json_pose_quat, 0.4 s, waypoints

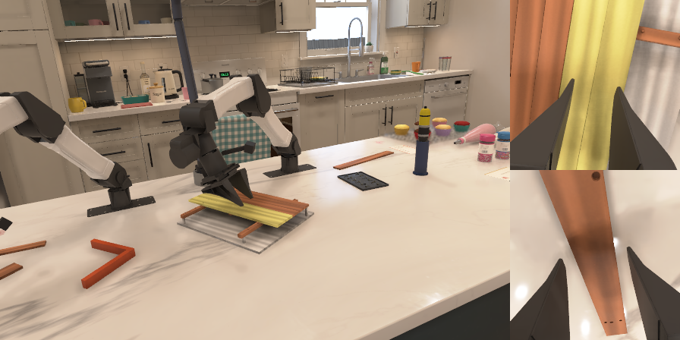R 374 -634 19, 13 -15 -98, 80 60 1, 56. L 388 -15 74, 27 32 -91, 45 -88 -18, 37. Camera 1169 -317 412, -88 38 -30, 41 91 -7
{"right": {"position": [0.374, -0.634, 0.019], "rotation": [0.092, 0.443, 0.891, -0.041], "gripper": 0.056}, "left": {"position": [0.388, -0.015, 0.074], "rotation": [0.130, -0.954, -0.211, -0.171], "gripper": 0.037}}

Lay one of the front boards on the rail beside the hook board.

{"right": {"position": [0.376, -0.636, 0.016], "rotation": [0.096, 0.443, 0.890, -0.043]}, "left": {"position": [0.388, -0.015, 0.073]}}
